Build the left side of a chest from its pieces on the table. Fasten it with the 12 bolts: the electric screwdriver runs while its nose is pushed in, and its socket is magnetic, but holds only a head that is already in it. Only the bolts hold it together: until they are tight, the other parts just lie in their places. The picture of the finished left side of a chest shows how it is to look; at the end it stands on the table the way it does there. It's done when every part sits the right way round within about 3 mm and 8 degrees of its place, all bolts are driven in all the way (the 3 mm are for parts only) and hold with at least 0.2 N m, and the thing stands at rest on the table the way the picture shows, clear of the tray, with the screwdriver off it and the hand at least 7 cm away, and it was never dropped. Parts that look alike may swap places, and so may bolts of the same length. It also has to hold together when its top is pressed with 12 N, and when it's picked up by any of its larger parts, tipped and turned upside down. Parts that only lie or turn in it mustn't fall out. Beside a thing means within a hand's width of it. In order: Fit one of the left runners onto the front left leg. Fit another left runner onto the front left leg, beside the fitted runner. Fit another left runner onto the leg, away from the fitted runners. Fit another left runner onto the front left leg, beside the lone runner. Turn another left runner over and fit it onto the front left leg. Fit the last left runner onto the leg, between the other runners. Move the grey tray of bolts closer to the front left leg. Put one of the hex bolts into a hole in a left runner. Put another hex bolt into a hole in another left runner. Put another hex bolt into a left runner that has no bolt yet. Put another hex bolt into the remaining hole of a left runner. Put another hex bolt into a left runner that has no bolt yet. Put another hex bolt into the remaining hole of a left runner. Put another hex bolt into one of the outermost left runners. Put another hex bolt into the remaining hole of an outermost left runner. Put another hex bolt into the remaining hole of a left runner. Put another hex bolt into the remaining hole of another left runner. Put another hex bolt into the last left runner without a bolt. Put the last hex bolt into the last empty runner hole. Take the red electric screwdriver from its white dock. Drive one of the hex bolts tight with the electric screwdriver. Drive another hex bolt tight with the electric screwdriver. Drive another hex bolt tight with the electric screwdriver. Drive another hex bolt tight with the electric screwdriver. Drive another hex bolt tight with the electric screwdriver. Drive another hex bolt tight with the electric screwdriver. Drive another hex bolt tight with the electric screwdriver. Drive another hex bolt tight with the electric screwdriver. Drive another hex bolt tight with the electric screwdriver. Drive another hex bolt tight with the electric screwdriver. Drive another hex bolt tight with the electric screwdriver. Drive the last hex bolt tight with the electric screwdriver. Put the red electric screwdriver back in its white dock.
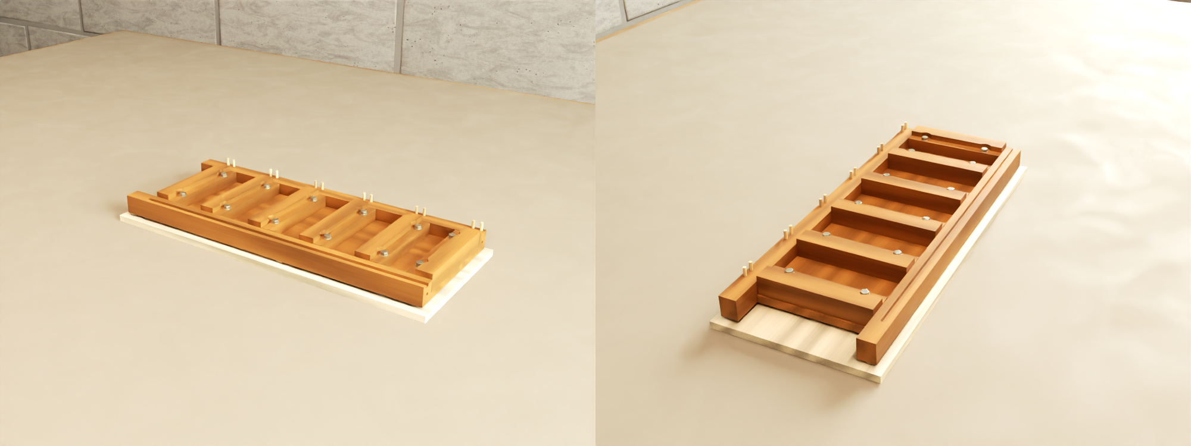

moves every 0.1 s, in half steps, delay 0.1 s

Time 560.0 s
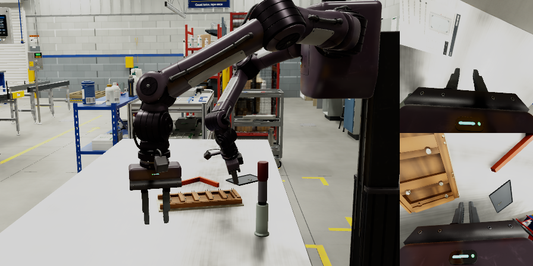C511 R536632669517591537492464593011e548516686 L476594474500600500402500482031e542487474

R535502560516528550500
R535502560513528551500
R535504560511528550500e564502547
R535506557511526550500
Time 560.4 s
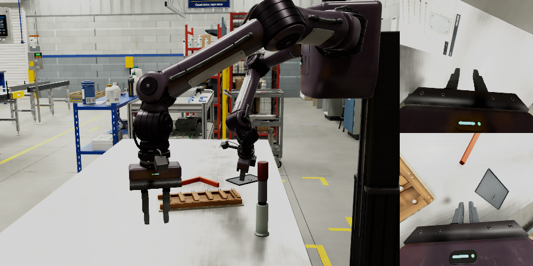C511 R544633681492588547528457586011e560515698 L476594474500600500402500482031e542487474

R534506554509524551500e562496537
R528504547504520546500
R524502538503514535500
R514502527501510525500
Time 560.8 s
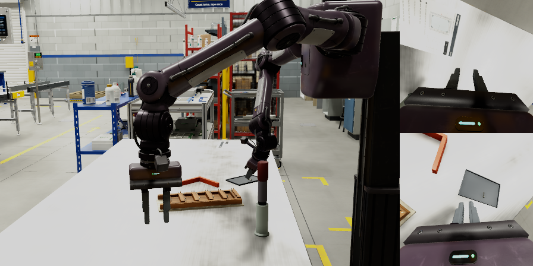C511 R551634693472579555556467576011e573514706 L476594474500600500402500482031e541487475

R512504521500510522500e493500496
R514504522500508522500e513510504
R518506522500508522500e532522507
R518506527499510524500e534532503
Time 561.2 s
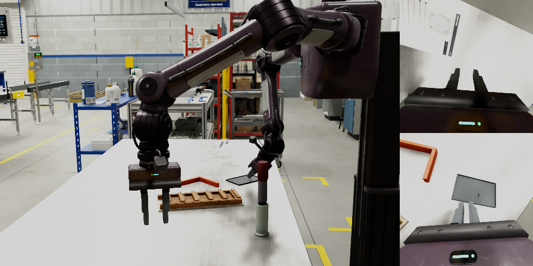C511 R553635697464573558565476572011e573514706 L475595474500600500402500482031e541487475

R517506528500508527500e523538494
R518506527501508525500e513542486
R515508523499508524500
R514512522498508526500
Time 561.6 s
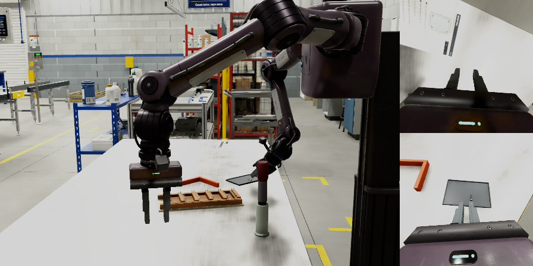C511 R557636704455564561575490566011e578521705 L476594474500600500402500482031e541487475

R510510516499506520500e512538484
R508506511501502512500
R505502507
hold
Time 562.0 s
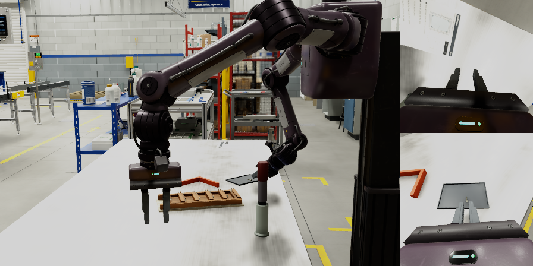C511 R559638707449559563577500563011e579529702 L476594474500600500402500482031e541487475

R501500498
R501500498
hold
hold
hold
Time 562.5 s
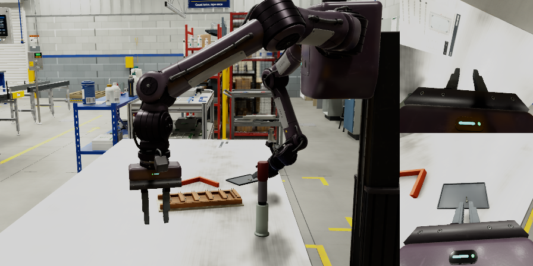C511 R559638707449558563577500563011e579529702 L476594474500600500402500482031e541487475

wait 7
R502500501
R496502507e516496508
R491504514
R488506521500498500500e523494511
R484510523499496502500
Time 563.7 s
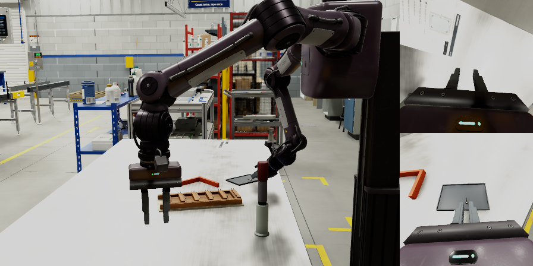C511 R558639709449558563577499563011e582529703 L476594474500600500402500482031e541487475

R489512517e518500504
R493512510
R500510504
R500508500e511504501
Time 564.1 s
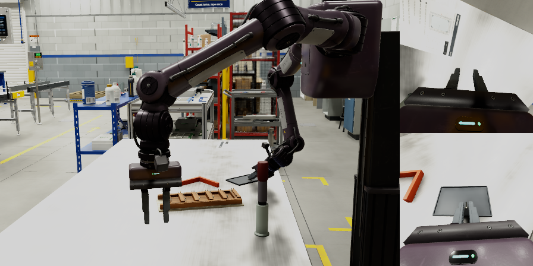C511 R555642713447558562576500565011e586529703 L476594474500600500402500482031e541487475

hold
hold
hold
R502500501500500500489
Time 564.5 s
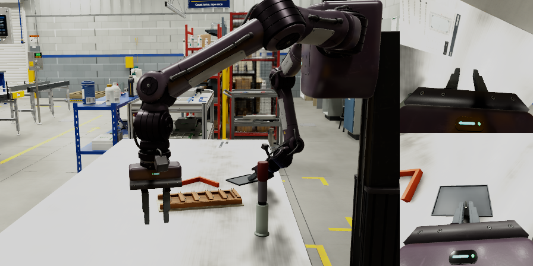C511 R555643713448558562576500565011e587530703 L476594474500600500402500482031e541487475

hold
hold
hold
hold
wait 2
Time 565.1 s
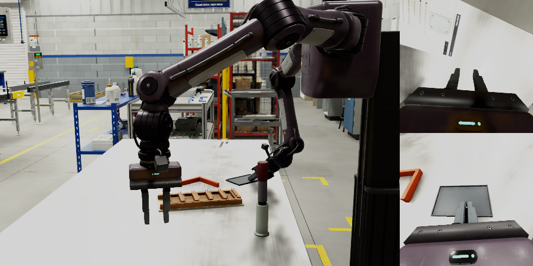C511 R555643713448558562576500565006e587530703 L476594474500600500402500482031e541487475

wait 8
R500496500
R500492500e508496506
R502488501
R502486496499498497500
R494480484498498490500e514476516
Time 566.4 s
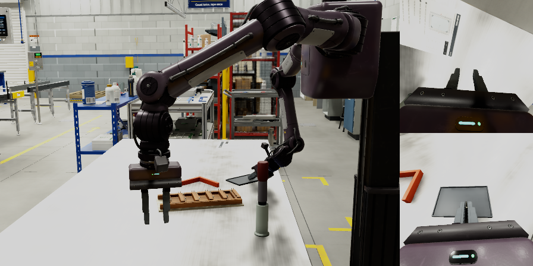C511 R555641713448559562576500565006e588529704 L476594474500600500402500482031e541487475

R490478471497496483500
R485478457493492472500
R480480446490490466500
R480482441488490465500
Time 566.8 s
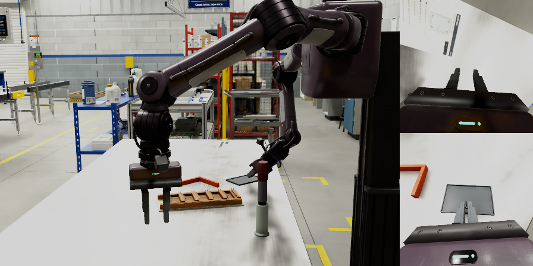C511 R552637707454567558573492567006e591522708 L476594474500600500402500482031e541487475

R485486444490490466500
R488488447491490469500
R487490449491490469500
R487492449489490468500
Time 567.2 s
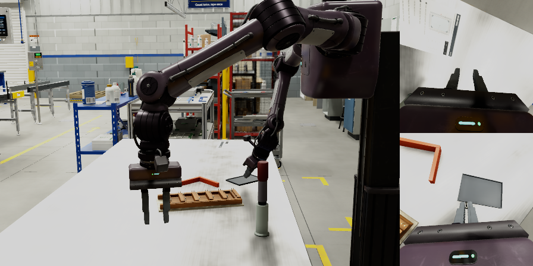C511 R548634694469581549564480574006e593516711 L476594474500600500402500482031e541487475

R485494448487490467500
R483494443487488463500
R481492429483484456500
R480492419479482452500
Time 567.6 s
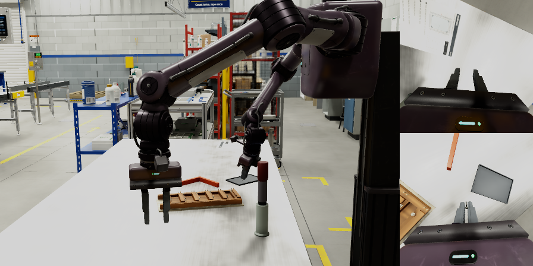C511 R545633684484590540552473581006e589521708 L476594474500600500402500482031e541487475

R478492413475480450500e409544440
R475494410474480449500e392522434
R471494408473480451500e387506425
R471494413472480457500e395496420
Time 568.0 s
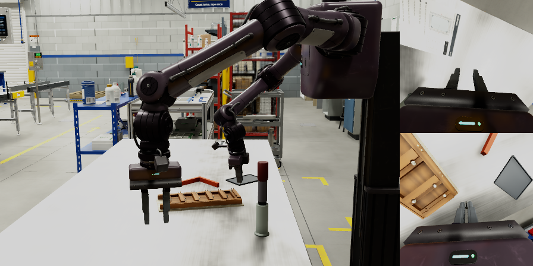C511 R538631663517596522526475593006e570530697 L476594474500600500402500482031e541487474

R478498422474482463500e411494419
R483504438477486469500e428496420
R489506454482490478500
R493506470486492487500e464500447
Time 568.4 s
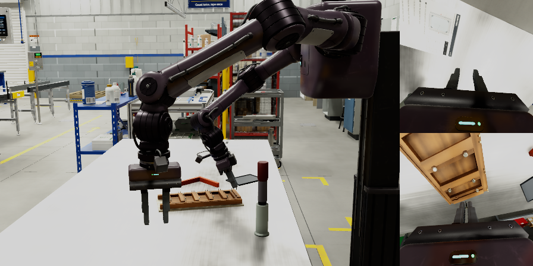C511 R533631646543590507507489599006e551529680 L475595474500600500402500482031e542487474

R499508484493496492500
R500506496
hold
hold
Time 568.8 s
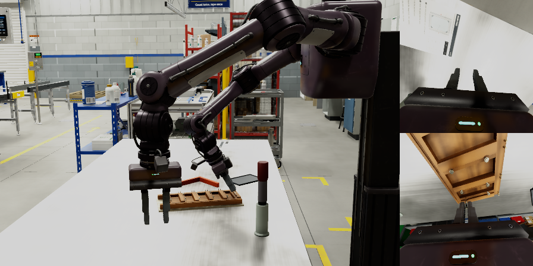C511 R531632641549587503503495600006e546529673 L476594474500600500402500482031e542487474

hold
R502500501
hold
hold
hold
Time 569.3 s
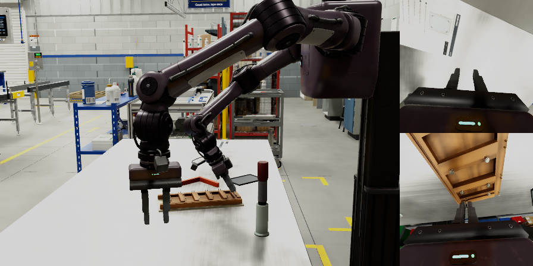C511 R531632641549587503503495600006e546529673 L476595474500600500402500482031e542487474

hold
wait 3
R503500504e492494494
R503502504
R504506502e492496489
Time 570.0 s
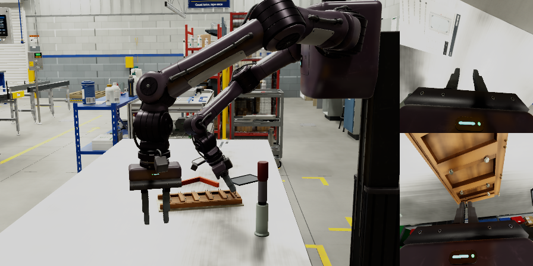C511 R531633641549587503503495600006e546529673 L476595474500600500402500482031e542487474

R505508503
R503508504e491496487
R504510502
R502508501
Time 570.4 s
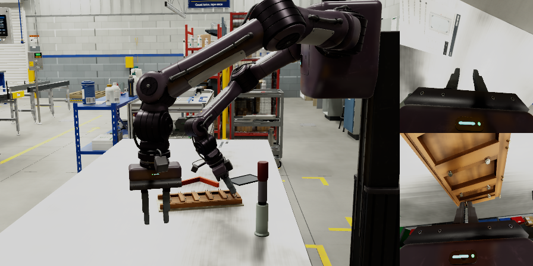C511 R532634642549587503503495600006e545528672 L476594474500600500402500482031e542487474

R502504501e490496488
hold
Re491494491
R502500501
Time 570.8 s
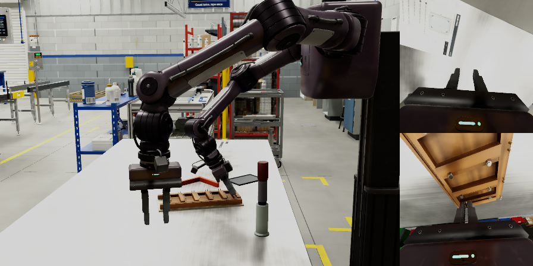C511 R531636642549587503504495600006e543527671 L476595474500600500402500482031e542487474

R503500499e492494489
hold
R504500502e493494492
hold
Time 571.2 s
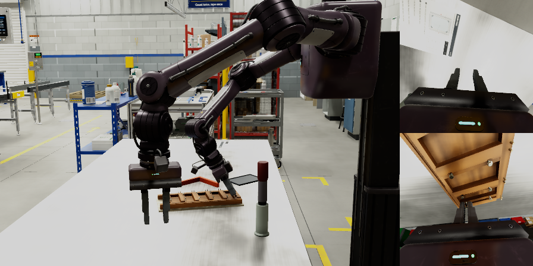C511 R531636641549587503503495600006e542525670 L476595474500600500402500482031e542487474

hold
R504500502498500499500
hold
hold
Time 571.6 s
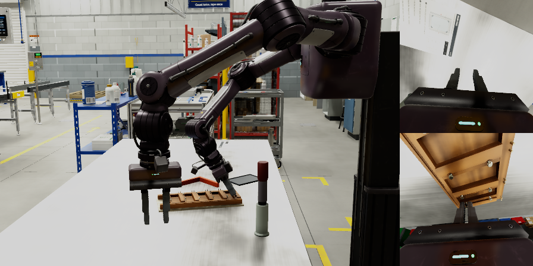C511 R531636641549587502503495600006e542525670 L476595474500600500402500482031e542487474

hold
R502502501
R502506501e492498485
R504506502
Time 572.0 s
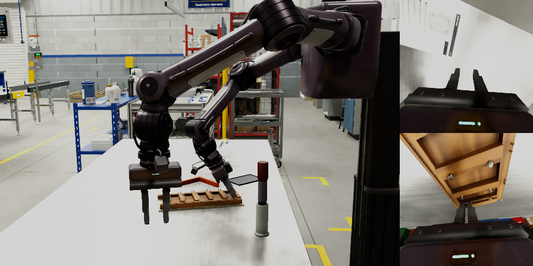C511 R531637641549587502503495600006e542525670 L476594474500600500402500482031e542487474

R502504501500500500515
R501502503500500500505e495496488
hold
hold
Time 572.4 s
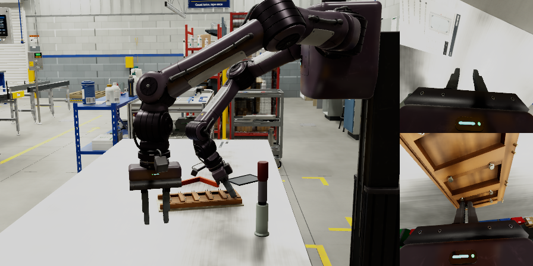C511 R531638642549587502503495600006e541524668 L476595474500600500402500482031e542487474

hold
hold
hold
hold
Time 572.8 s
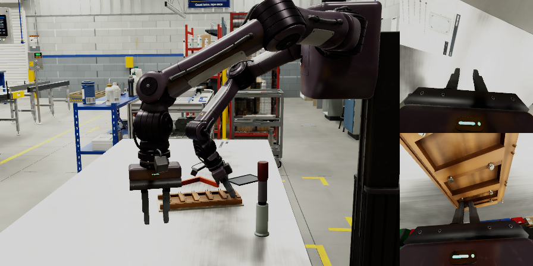C511 R531638641549587502503495600011e540524668 L476594474500600500402500482031e542487474

hold
hold
hold
hold
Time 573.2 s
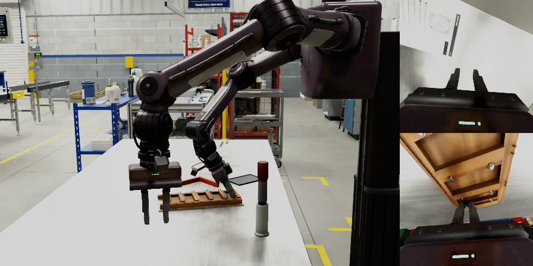C511 R531638641549587502503495600011e540524668 L476594474500600500402500482031e542487474

hold
hold
hold
hold
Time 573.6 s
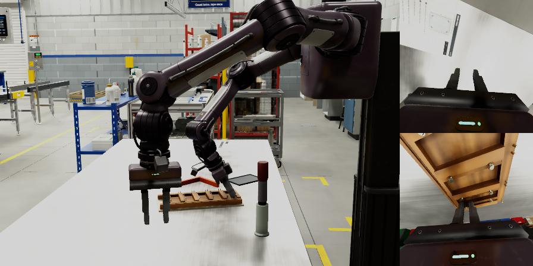C511 R531638641549587502503495600011e541524668 L476595474500600500402500482031e542487474

hold
hold
hold
hold
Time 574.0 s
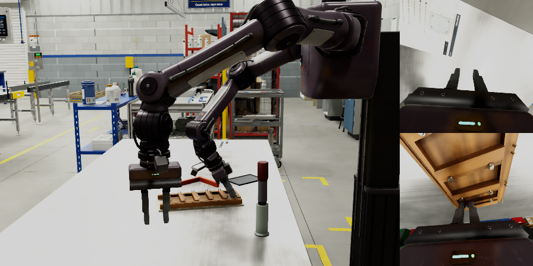C511 R531638641549587502503495600011e541524668 L476595474500600500402500482031e542487474

hold
hold
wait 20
R504498502
R504488502e499492493 L504488502
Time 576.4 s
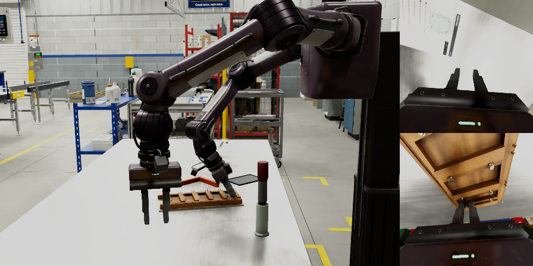C511 R531638641549587502503495600011e540524668 L476595474500600500402500482031e542487474

R502472501e499474493 L504470502e492476507
R502460501e497460492 L504456502e492462507
R504454502e500456491 L504452502e492456507
R504456502e500458491 L504456502e491460509
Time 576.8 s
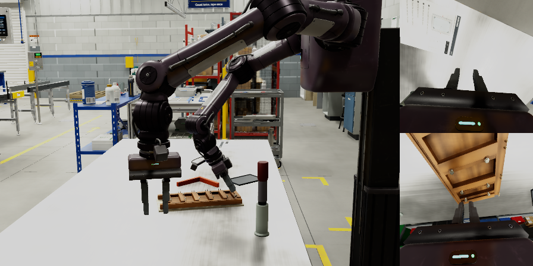C511 R531632641549587502503495600011e540519668 L475589474500600500402500482031e542482474

R504466502e500468491 L503466504
R504484502 L504482502
hold
hold
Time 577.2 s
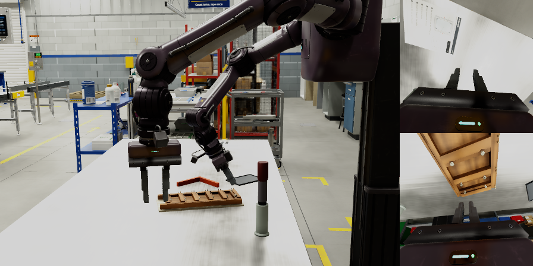C511 R531625641549587502503495600011e541512668 L476582474500600500402500482031e542475474

hold
hold
hold
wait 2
B500497500
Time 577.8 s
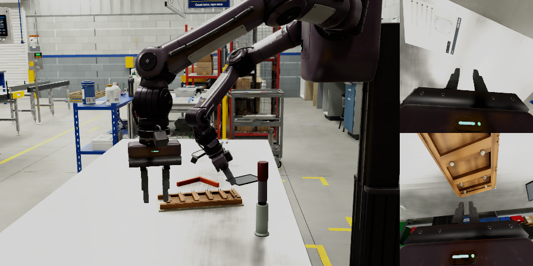C511 R531625641549587502503495600011e541512668 L476582474500600500402500482031e542475474

B500490500
B500479500
B500469500
R504500511 B500460500
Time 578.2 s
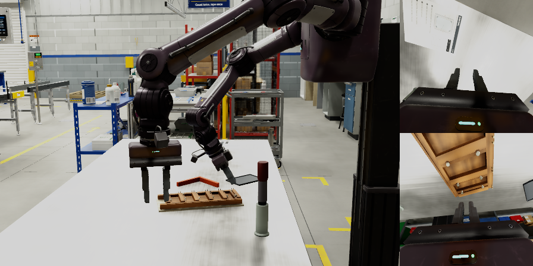C511 R531625643549587503503495600011e541512673 L476583476500600500402500482031e542475479

B500452500
B500445500
B500441500
B500438500
